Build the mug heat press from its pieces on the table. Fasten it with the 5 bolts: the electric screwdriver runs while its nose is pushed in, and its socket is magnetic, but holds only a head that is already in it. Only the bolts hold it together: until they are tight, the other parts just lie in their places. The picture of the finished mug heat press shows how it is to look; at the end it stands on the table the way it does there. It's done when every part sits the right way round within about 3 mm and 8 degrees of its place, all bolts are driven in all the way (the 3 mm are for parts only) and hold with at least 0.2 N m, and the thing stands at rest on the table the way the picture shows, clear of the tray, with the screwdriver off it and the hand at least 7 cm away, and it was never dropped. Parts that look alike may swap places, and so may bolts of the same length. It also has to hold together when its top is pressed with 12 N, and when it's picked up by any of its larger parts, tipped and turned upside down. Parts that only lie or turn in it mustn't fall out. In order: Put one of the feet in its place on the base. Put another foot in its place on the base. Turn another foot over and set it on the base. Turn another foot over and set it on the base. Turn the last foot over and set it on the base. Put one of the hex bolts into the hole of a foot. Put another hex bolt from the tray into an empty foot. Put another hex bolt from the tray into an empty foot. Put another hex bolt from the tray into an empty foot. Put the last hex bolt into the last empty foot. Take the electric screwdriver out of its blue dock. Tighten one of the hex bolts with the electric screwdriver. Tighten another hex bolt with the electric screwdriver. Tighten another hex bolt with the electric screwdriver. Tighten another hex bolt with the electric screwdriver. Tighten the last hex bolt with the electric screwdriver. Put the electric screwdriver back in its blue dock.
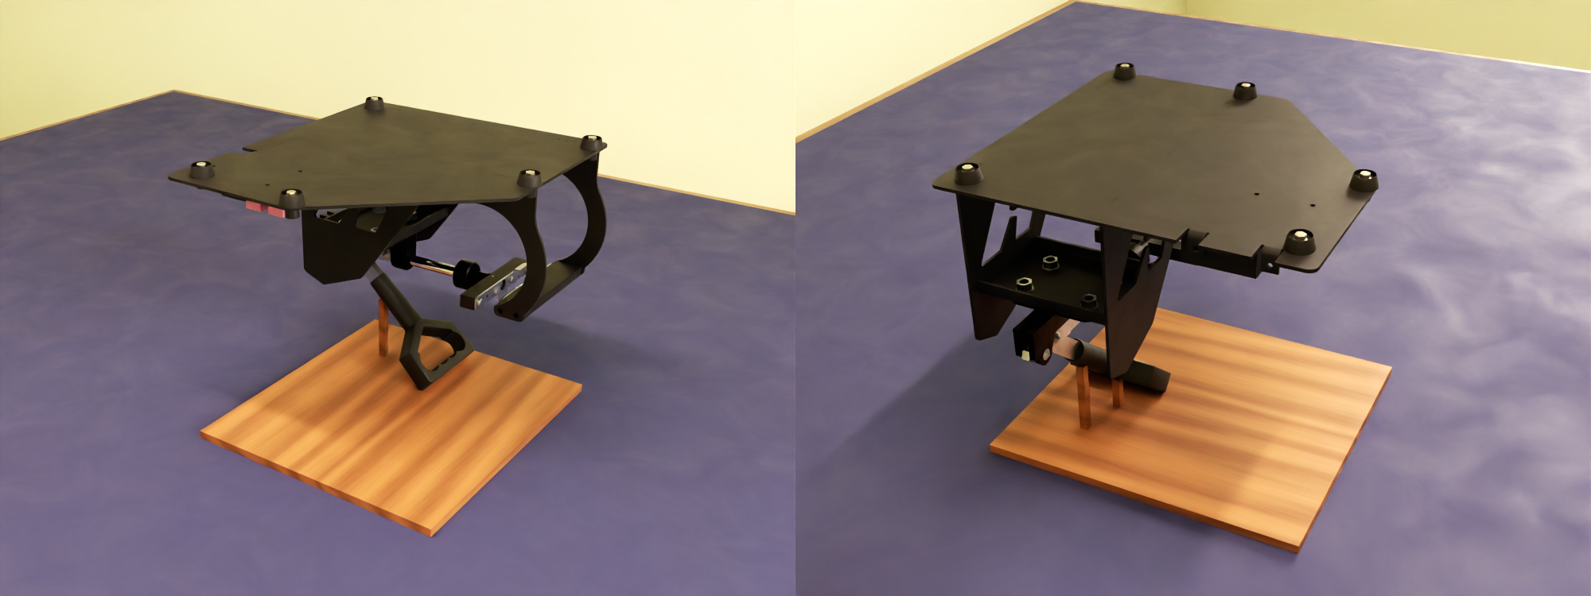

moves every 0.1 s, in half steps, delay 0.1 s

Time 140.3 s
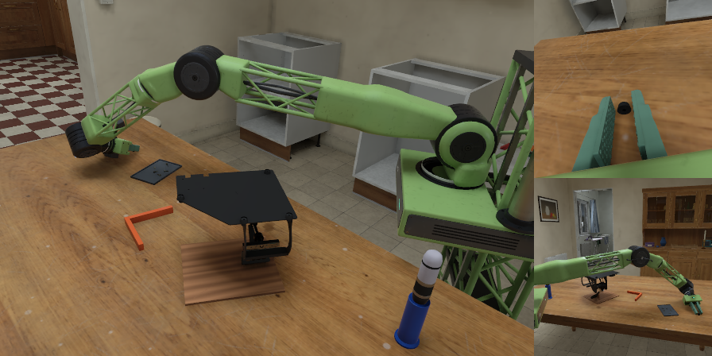C529 R388659584536547581591500459022e460568515

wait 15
R500498500
R500488500
R500482500498500501500
R500484500489500504500
R500494500479500508500
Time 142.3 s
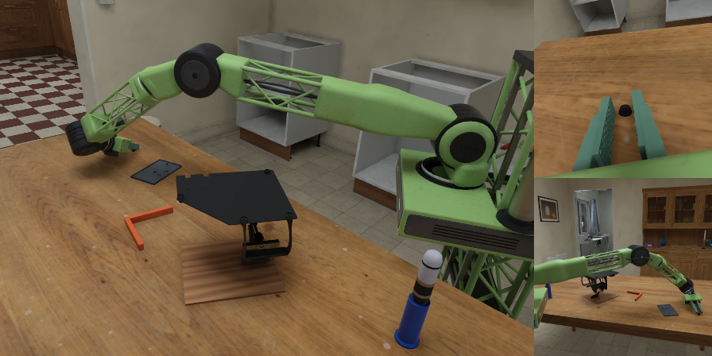C529 R388657584536548580591500459022e461564515

R500500500472502510500
R499506498468502512500
R499504498467500514500
R499504496467500514500
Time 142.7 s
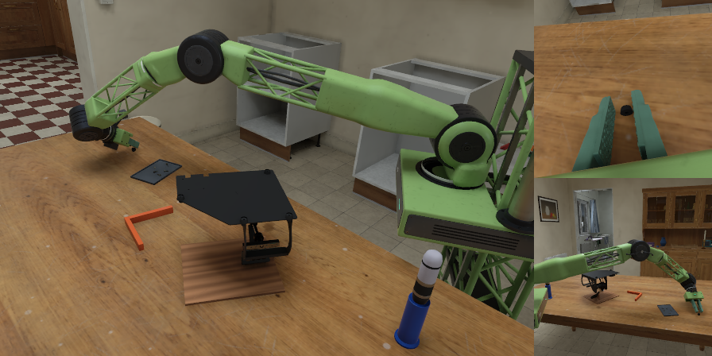C529 R388657584532567567591499458022e464554520

R497502499467500514500
R500504500467500514500
R499502498467502514500
R499506496467502514500
